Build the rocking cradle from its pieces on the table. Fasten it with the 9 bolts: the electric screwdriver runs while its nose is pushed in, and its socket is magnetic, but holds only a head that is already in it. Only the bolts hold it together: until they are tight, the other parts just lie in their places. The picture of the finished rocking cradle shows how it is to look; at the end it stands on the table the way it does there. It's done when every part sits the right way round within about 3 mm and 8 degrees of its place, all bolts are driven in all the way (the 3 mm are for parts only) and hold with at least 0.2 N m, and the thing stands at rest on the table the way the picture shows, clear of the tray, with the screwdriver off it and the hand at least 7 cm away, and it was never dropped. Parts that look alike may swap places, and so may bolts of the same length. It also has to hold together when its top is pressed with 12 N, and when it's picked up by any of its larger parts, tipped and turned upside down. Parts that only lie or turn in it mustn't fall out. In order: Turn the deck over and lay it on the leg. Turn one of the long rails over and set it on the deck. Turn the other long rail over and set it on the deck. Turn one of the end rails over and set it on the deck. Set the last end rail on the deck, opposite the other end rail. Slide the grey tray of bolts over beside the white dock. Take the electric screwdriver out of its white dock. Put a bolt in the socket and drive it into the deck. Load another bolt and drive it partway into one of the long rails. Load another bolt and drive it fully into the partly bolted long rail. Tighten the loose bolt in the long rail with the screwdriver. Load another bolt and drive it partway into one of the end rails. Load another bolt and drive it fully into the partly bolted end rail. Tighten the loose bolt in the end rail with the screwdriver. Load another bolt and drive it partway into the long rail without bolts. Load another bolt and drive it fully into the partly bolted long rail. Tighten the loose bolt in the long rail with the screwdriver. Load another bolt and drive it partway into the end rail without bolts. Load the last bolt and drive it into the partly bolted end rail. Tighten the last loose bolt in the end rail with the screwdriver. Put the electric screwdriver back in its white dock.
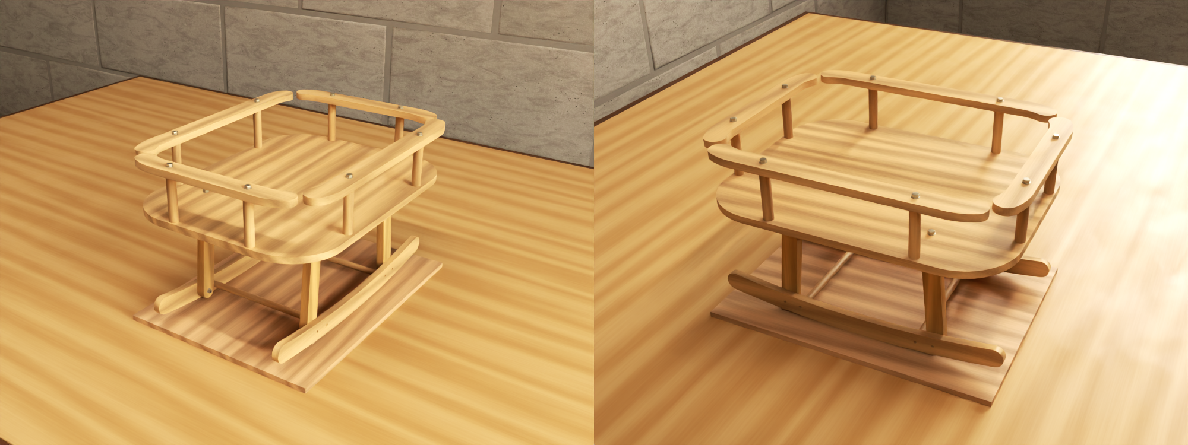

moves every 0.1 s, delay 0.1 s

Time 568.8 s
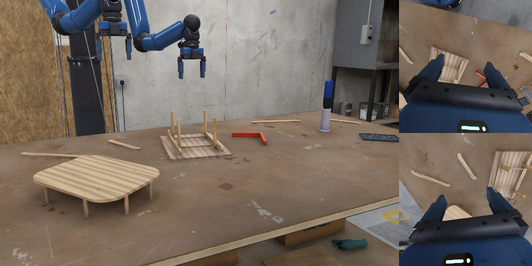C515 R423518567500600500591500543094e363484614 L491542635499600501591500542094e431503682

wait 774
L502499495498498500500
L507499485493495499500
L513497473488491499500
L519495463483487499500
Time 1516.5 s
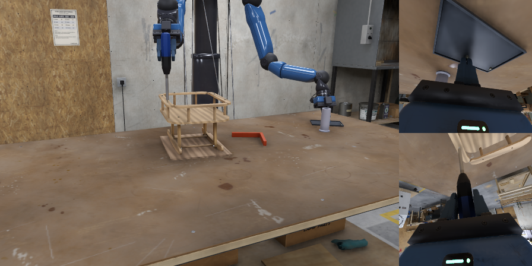C515 R472516548502578438600500503036e470499659 L656600657506591458599500513002e596529736

R501500501
R501500501
R500500501
R500500501
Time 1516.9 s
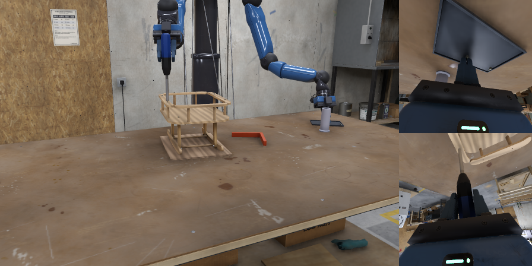C515 R472516548502578437600500503036e470499659 L656600657506591458599500513002e596529736

R500501501
hold
hold
hold
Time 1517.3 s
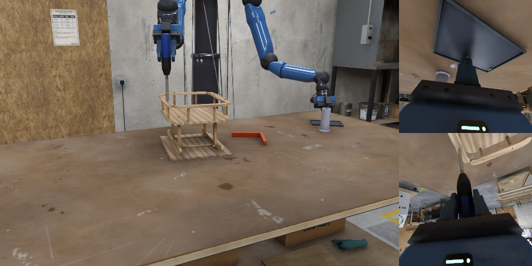C515 R472516548502578437600500503036e470499659 L657599657506591458599500513002e597529736

hold
hold
hold
hold
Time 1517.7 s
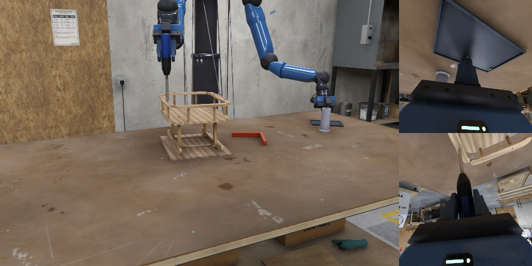C515 R472516548502578437600500503036e470499659 L657599657506591458599500513002e597529736

hold
hold
hold
hold
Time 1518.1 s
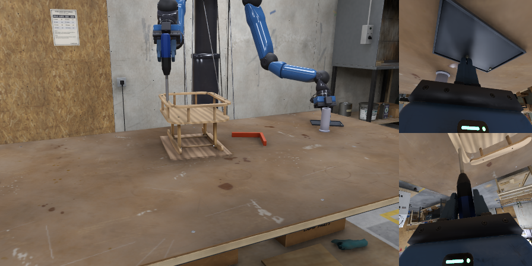C515 R472516548502578437600500503036e470499659 L657599657506591458599500513002e597529736

hold
hold
hold
hold
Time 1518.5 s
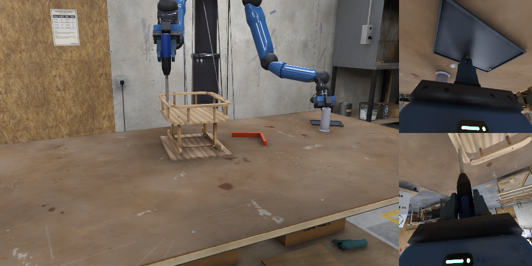C515 R472516548502578437600500503036e470499659 L657599657506591458599500513002e597529736

hold
hold
hold
hold
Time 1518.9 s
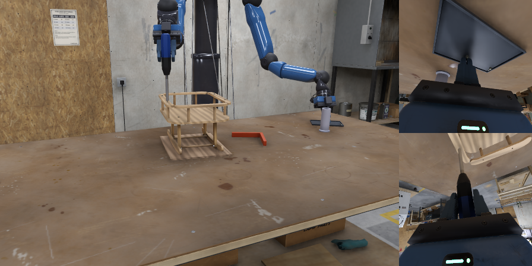C515 R472516548502578437600500503036e470499659 L657599657506591458599500513002e597529736

hold
hold
hold
hold
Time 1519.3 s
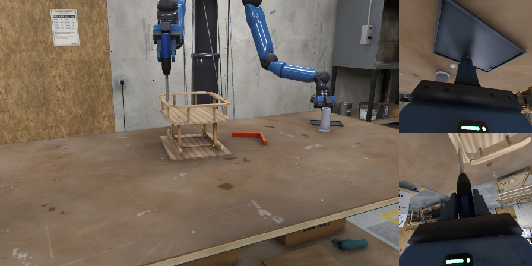C515 R472516548502578437600500503036e470499659 L657599657506591458599500513002e597529736

hold
hold
hold
hold
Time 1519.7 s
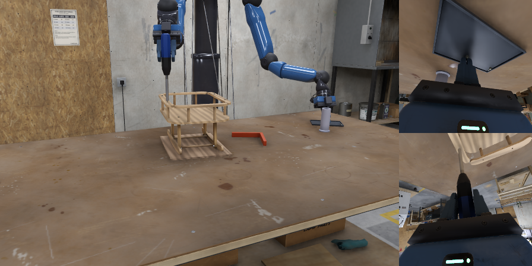C515 R472516548502578437600500503036e470499659 L657599657506591458599500513002e597529736

hold
hold
hold
hold
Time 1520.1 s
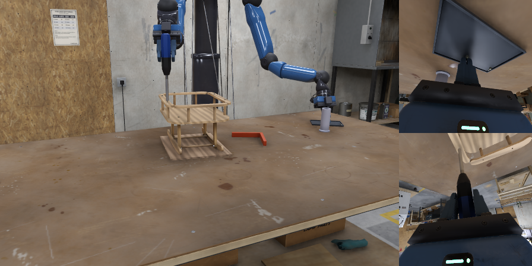C515 R472516548502578437600500503036e470499659 L657599657506591458599500513002e597529736

hold
hold
hold
hold
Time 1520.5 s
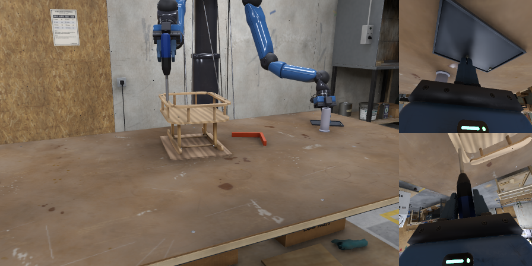C515 R472516548502578437600500503036e470499659 L657599657506591458599500513002e597529736

hold
hold
hold
hold
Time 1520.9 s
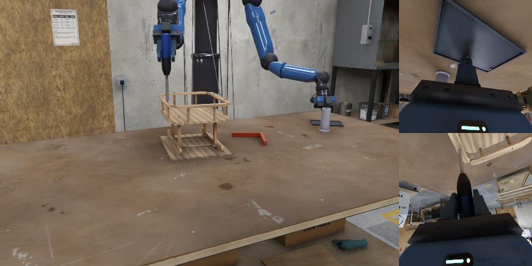C515 R472516548502578437600500503036e470499659 L657599657506591458599500513002e597529736

hold
hold
hold
hold
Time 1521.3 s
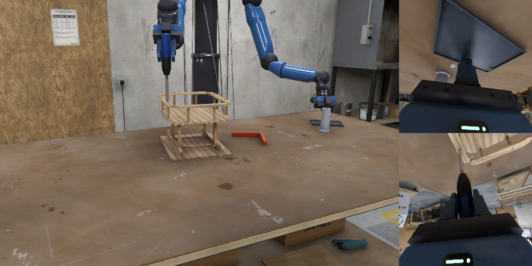C515 R472516548502578437600500503036e470499659 L657599657506591458599500513002e597529736

hold
hold
hold
hold
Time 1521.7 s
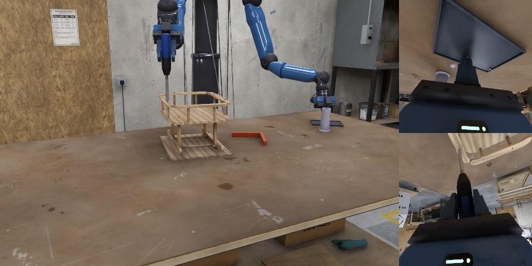C515 R472516548502578437600500503036e470499659 L657599657506591458599500513002e597529736

hold
hold
R500499500
hold
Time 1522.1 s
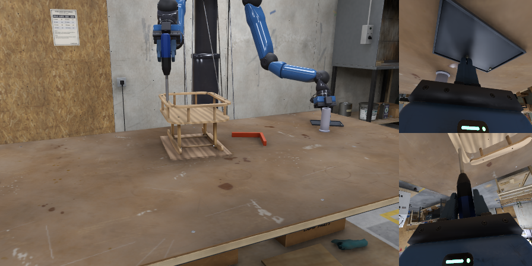C515 R472516548502578437600500503036e470499659 L657599657506591458599500513002e597529736

R501498499
hold
hold
R501499500
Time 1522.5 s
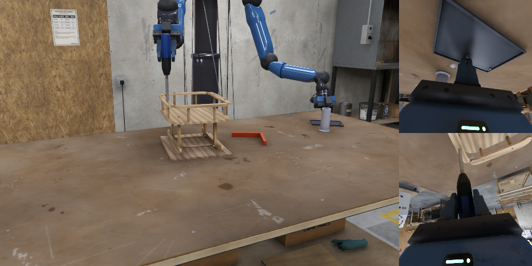C515 R472516547502578438600500503036e470499659 L657600657506591458599500513002e597529736

hold
R501500501
hold
R501501500
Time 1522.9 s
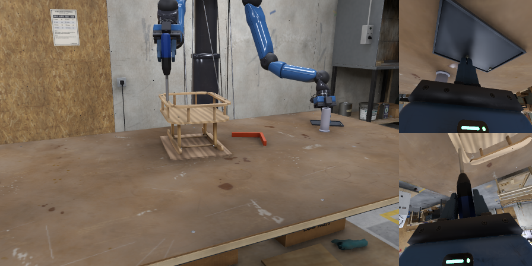C515 R472516548502578438600500503036e470499659 L657600657506591458599500513002e597529736

hold
hold
hold
hold
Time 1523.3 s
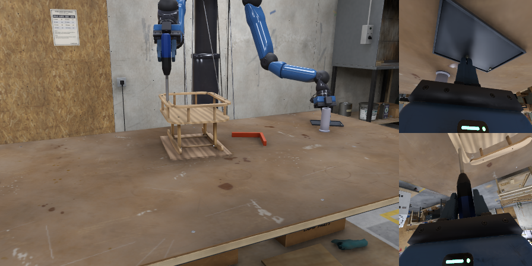C515 R472516548501578438600501503036e470499659 L657599657506591458599500513002e597529736

hold
hold
R500501500
hold
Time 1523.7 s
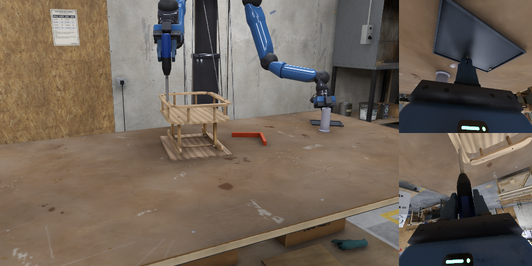C515 R472516548502578438600500503036e470499659 L657599657506591458599500513002e597529736

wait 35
R500499500
R500498500
hold
R501498500
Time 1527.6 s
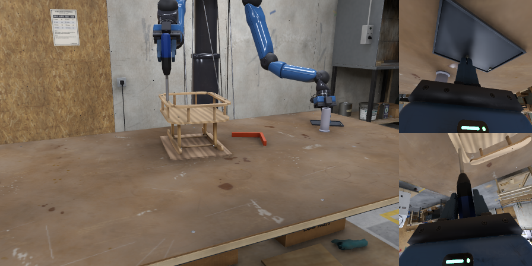C515 R472516548502578438600500503036e470499659 L657600657506591458599500513002e597529736

hold
hold
hold
R501499501
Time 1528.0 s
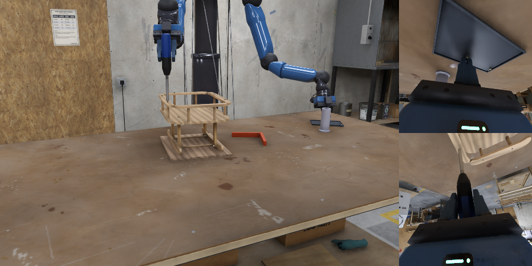C515 R472516547502578438600500503036e470499659 L657600657506591458599500513002e597529736

R501500501
hold
hold
hold
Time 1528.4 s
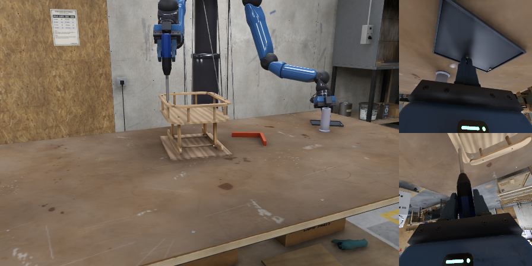C515 R472516548502578438600500503036e470499659 L657600657506591458599500513002e597529736

hold
hold
hold
hold
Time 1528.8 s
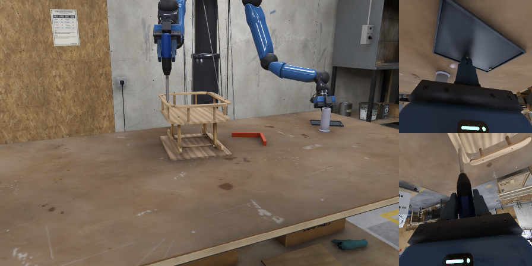C515 R472516548502578438600500503036e470499659 L657600657506591458599500513002e597529736

hold
hold
hold
hold
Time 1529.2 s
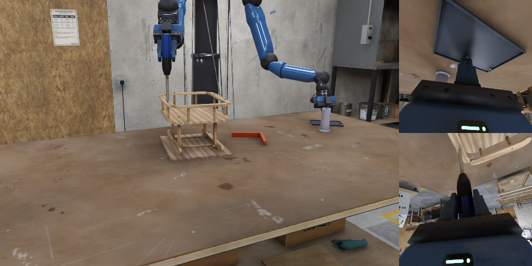C515 R472516548502578438600500503036e470499659 L657600657506591458599500513002e597529736

hold
hold
hold
hold
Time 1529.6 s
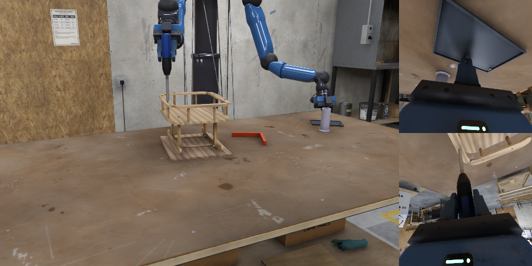C515 R472516548502578438600500503036e470499659 L657600657506591458599500513002e597529736

hold
hold
hold
hold
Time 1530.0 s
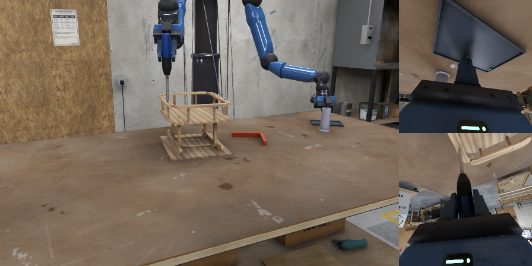C515 R472516548502578438600500503036e470499659 L657600657506591458599500513002e597529736

hold
hold
hold
hold
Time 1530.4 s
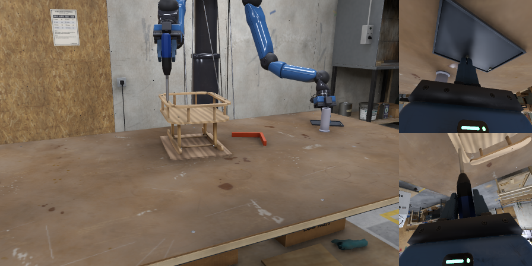C515 R472516548502578438600500503036e470499659 L657600657506591458599500513002e597529736

hold
hold
hold
hold
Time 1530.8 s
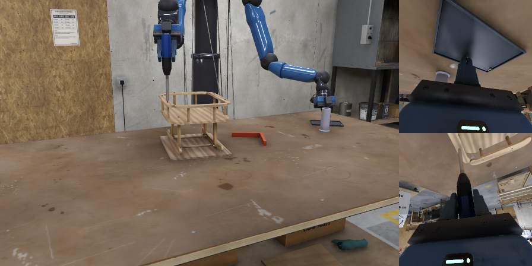C515 R472516548502578438600500503036e470499659 L657600657506591458599500513002e597529736

hold
hold
hold
hold
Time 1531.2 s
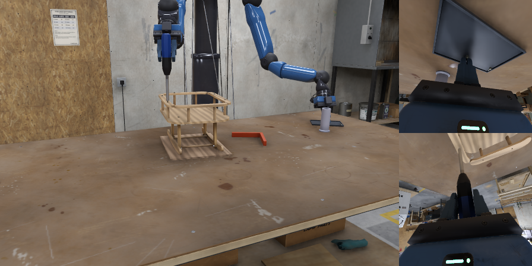C515 R472516548502578438600500503036e470499659 L657600657506591458599500513002e597529736

hold
hold
hold
hold
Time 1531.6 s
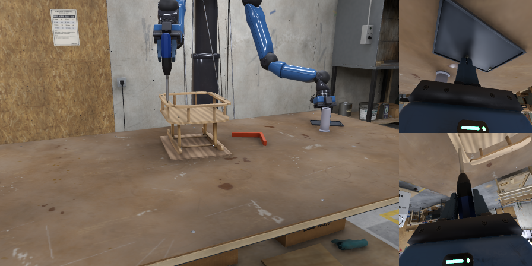C515 R472516548502578438600500503036e470499659 L657600657506591458599500513002e597529736

hold
hold
hold
hold
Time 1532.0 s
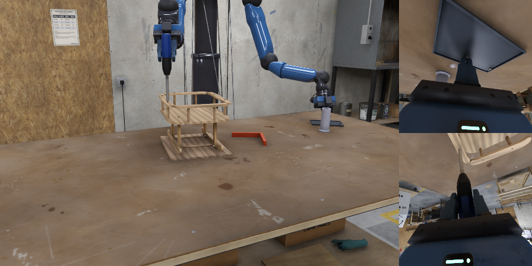C515 R472516548502578438600500503036e470499659 L657600657506591458599500513002e597529736

hold
hold
hold
hold
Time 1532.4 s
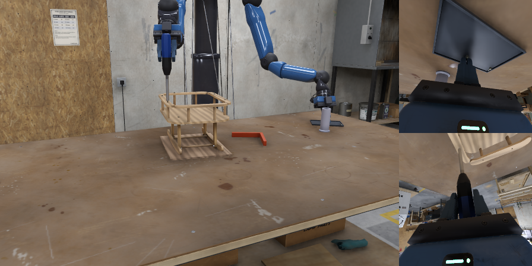C515 R472516548502578438600500503036e470499659 L657600657506591458599500513002e597529736

R501499500
R501498500
R500497500
hold
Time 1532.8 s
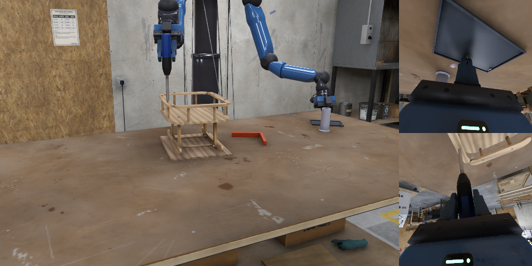C515 R472516548502578438600500503036e470499659 L657600657506591458599500513002e597529736

R500498500
hold
hold
R500499500
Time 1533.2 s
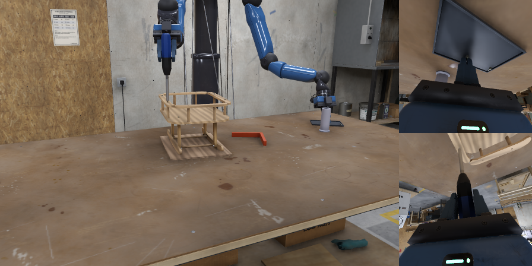C515 R472516547502578438600500503036e470499659 L657600657506591458599500513002e597529736

R500500500
hold
R501500501
hold
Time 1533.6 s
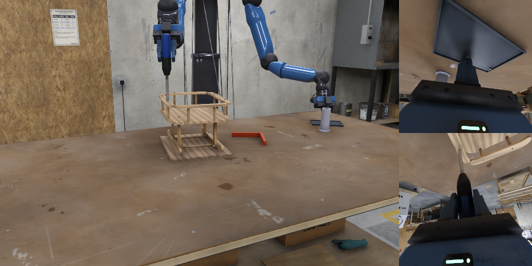C515 R472516547502578438600500503036e470499659 L657600657506591458599500513002e597529736

hold
hold
hold
hold
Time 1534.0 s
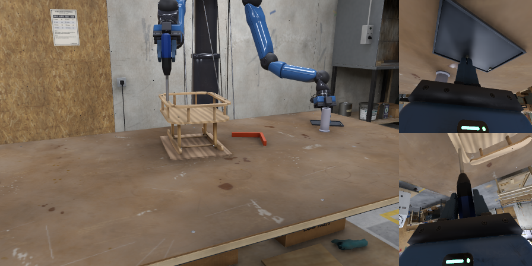C515 R472516547502578438600500503036e470499659 L657600657506591458599500513002e597529736

hold
hold
R500500500
hold
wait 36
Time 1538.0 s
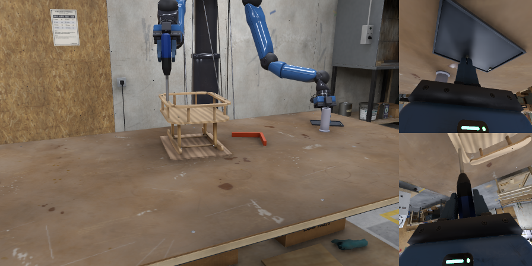C515 R472516547502578438600500503036e470499659 L657600657506591458599500513002e597529736

L500499500
R501501500 L500490500
R501502500 L499480499500500501500
R500503500 L496472497499498502500
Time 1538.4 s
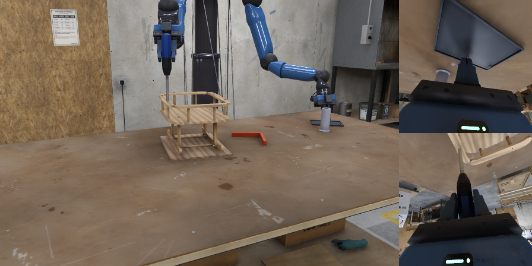C515 R472516547501578438600501503036e470499659 L657595657506591458599500513002e596530737

R500504500 L491466493498495505500
R500504500 L480463486496491509500
R501505499 L469463481495487513500
R500505499 L460468480495484517500
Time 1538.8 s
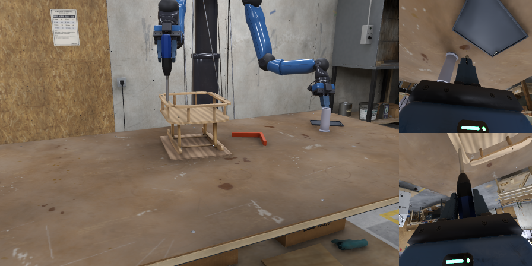C515 R472517548501578438600501503036e470499659 L648579652501589454595513527002e593531737

R500505500 L455473479495483520500
L453479479496482522500
R500505500 L452482479497482523500
L452484477498483524500
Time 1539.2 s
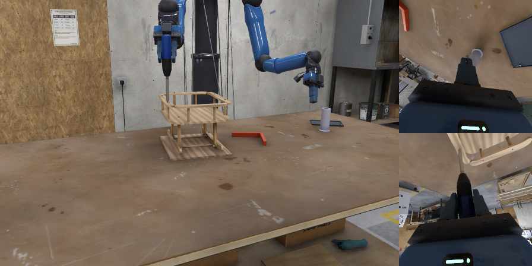C515 R472517548501578437600501503036e470499659 L628569642488584447575543550002e588532738

L454487474500483525500
L454491469502484525500
R500505499 L453494466503485525500
L454495465504485525500
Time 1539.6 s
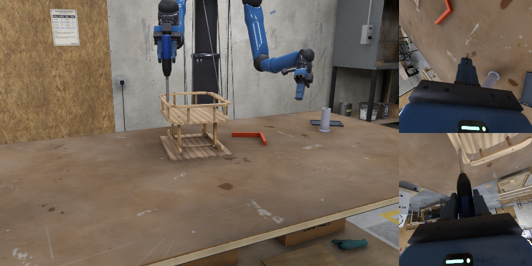C515 R472517548501578437600501503036e470499659 L607564629472577443540563566002e587531733

L456496465505486525500
R500505500 L458496465506487524500
L459497466508487524500
L458497468509487523500
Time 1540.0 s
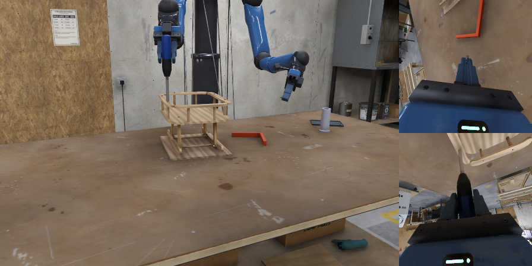C515 R472517548501578437600500503036e470499659 L590563616458571443505565576002e586528725

L457497469510487523500
R500505499 L456498469511487522500
R500506499 L456498468512488522500
L455498468514488521500
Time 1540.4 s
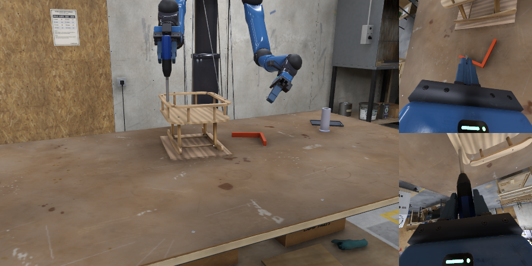C515 R472518548501578437600501503036e470499659 L571562602446563444469547583002e584523714

R499505499 L454499470515488520500
L454500475514488519500
L456499480514488517500
L466498485512490514500
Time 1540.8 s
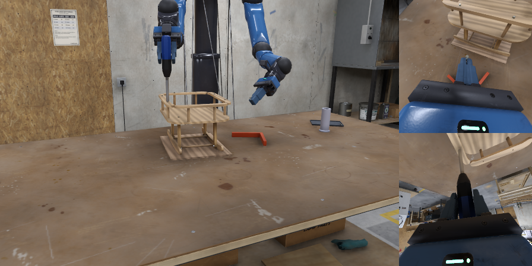C515 R472518547502578438600500503036e470499659 L548561589438557447442512580002e578513699

R500504500 L477498490508494509500
L489500495504497504500
R501505499
L501500499
